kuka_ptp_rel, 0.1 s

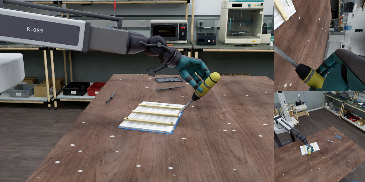R joints -19 81 106 -11 -25 -49, 772 204 899, 62 -40 -67, 53 85 -2, 28, tips 16 20 123, 21 64 123, 4 64 122, -12 63 120, -28 60 108. Torso joints 645. Base. Camera 626 -845 1165, -8 96 -26, 100 8 0

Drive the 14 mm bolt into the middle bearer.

PTP_REL {A1 -0.07, A2 -0.02, A3 -0.8, A4 -0.14, A5 0.00, A6 0.16}
GRIP(13.3)
